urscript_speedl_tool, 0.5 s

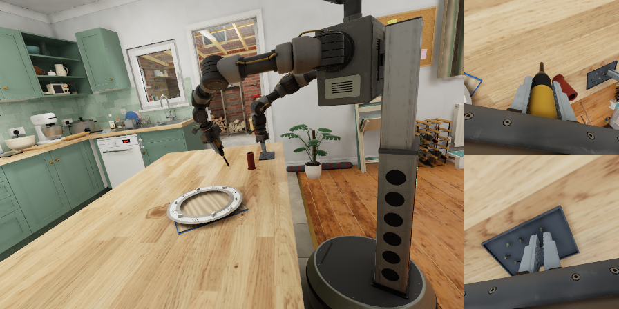R 150 412 1408, 5 100 -2, 41 0 91, 8. L -111 285 1135, 28 93 23, 59 -36 73, 30. Base. Camera 440, -4 28 96, 99 15 0

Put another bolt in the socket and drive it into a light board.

speedl(in_tool([-0.001, 0.000, 0.000, 0.00, 0.00, 0.00]), a=5) # right
rq_move(234) # right
speedl(in_tool([-0.073, -0.208, -0.096, 0.48, 0.08, -0.01]), a=5) # left
rq_move(252) # left
set_base([0.000, 0.000, 0.000])
